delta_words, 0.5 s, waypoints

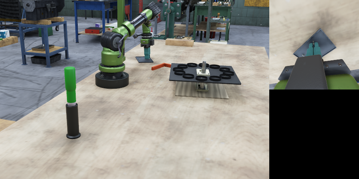R 90 479 2008, 6 100 -3, -42 0 -91, 6. Camera 504, 0 33 94, 100 -1 0

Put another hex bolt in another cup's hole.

R right 116 up 65 near 135 tipaway 10 cw 30 tipleft 13 close 6
